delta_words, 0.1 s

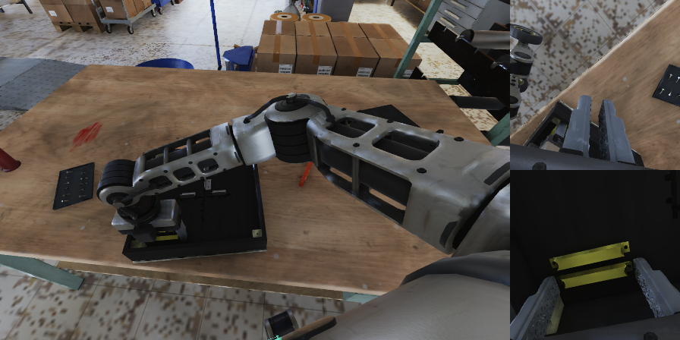R -213 486 203, 0 100 -1, 100 0 9, 77. L -431 266 151, -1 100 -1, -51 0 86, 10. Base. Head -19 50. Camera 1282, 0 77 64, 100 0 0

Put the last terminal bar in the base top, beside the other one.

R near 1 tipaway 0 open 1 L right 0 B500500500
